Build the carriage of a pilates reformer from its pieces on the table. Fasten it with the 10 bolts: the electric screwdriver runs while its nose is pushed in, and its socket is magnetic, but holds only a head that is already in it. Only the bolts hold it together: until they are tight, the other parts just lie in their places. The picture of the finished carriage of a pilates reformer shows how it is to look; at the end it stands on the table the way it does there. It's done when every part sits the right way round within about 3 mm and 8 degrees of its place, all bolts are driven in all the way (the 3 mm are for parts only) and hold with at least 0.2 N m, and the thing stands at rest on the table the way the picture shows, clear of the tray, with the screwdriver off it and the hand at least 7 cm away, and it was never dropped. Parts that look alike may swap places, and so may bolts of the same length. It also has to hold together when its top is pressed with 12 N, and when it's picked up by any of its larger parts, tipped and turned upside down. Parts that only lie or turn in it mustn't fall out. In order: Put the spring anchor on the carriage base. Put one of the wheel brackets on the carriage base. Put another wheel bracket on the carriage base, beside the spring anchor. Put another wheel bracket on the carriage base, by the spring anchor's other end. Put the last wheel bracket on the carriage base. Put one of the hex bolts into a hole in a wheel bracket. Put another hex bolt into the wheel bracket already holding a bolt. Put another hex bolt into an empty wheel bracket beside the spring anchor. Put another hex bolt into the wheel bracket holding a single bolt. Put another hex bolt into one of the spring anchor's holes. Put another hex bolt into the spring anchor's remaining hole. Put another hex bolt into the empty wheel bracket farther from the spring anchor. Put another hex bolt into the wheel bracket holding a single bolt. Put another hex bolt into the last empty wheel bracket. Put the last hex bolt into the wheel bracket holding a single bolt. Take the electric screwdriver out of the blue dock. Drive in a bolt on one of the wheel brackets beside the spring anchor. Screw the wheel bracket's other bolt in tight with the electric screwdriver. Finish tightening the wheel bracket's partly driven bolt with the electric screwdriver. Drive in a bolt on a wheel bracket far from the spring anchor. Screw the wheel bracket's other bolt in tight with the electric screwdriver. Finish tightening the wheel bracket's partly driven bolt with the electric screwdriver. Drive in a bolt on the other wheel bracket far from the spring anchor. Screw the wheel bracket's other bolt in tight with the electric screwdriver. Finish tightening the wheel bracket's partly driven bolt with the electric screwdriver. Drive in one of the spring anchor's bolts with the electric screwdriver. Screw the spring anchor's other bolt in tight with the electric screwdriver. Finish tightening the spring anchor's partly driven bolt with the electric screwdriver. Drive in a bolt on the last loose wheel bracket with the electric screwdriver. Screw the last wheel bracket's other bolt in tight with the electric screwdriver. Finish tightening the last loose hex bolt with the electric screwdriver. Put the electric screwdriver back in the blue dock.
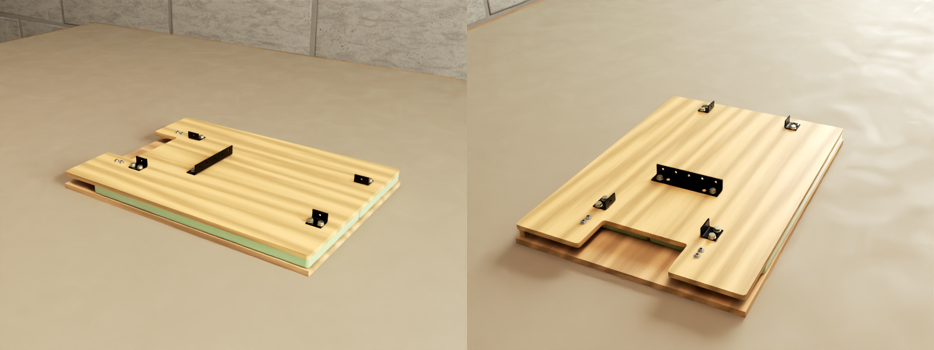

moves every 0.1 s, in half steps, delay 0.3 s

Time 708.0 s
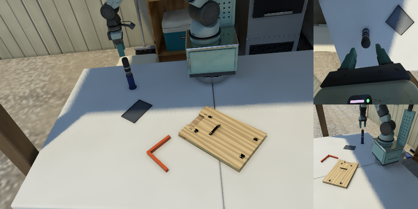C542 R428663542500600500508500400058e490552531

done
